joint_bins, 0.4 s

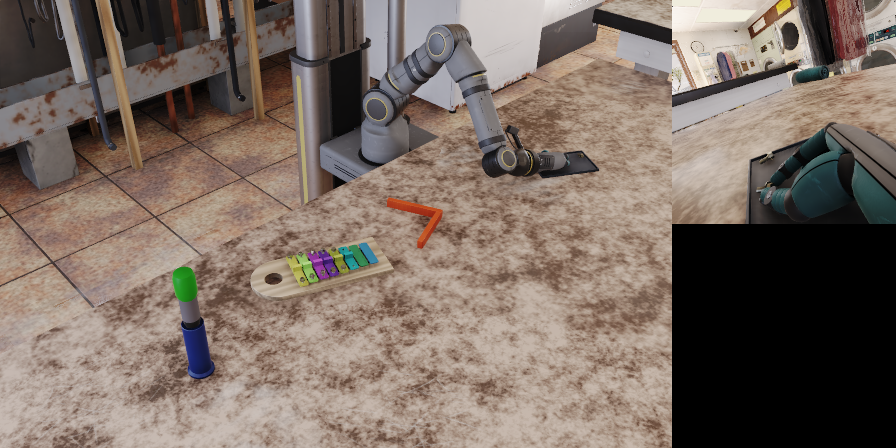R joints -19 35 -23 109 99 77 -69, 478 201 12, -34 83 -44, 90 42 10, 0, tips 14 29 104, 13 48 105, 5 37 60. Torso joints 328. Base. Camera 1352 -1253 967, -63 52 -58, 65 76 -3

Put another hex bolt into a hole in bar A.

125 122 126 129 124 124 131 0 128 128 128 128 128 128 128 128 128 128 128 128 128
